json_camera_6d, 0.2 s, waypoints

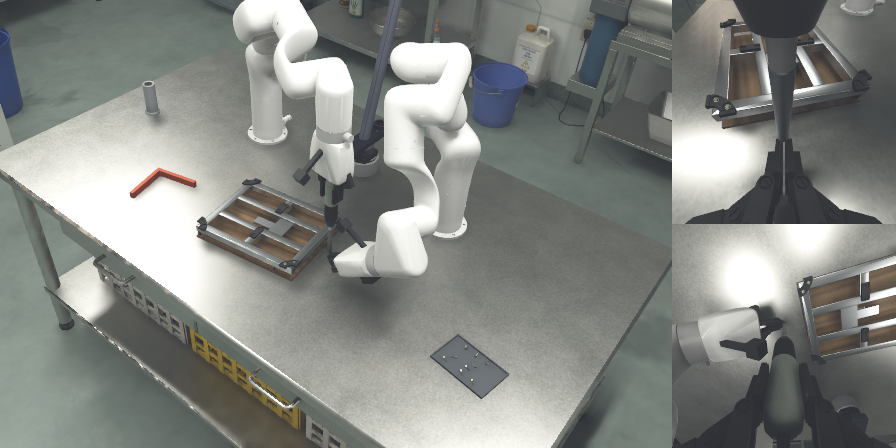R -10 -79 1565, -3 75 66, -69 -49 53, 31. L 3 87 1686, -61 3 79, 70 -45 56, 2. Camera 1989, 3 -75 -66
{"right": {"position": [-0.010, -0.079, 1.565], "rotation": [-0.723, 0.437, -0.535, -0.690, -0.491, 0.532], "gripper": 0.031}, "left": {"position": [0.003, 0.087, 1.686], "rotation": [-0.374, -0.891, -0.259, 0.695, -0.454, 0.557], "gripper": 0.002}}

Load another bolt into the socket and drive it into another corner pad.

{"right": {"position": [-0.009, -0.078, 1.565], "rotation": [-0.873, 0.299, -0.385, -0.487, -0.584, 0.649], "gripper": 0.000}, "left": {"position": [0.004, 0.087, 1.685], "rotation": [-0.371, -0.891, -0.262, 0.695, -0.454, 0.557], "gripper": 0.000}}
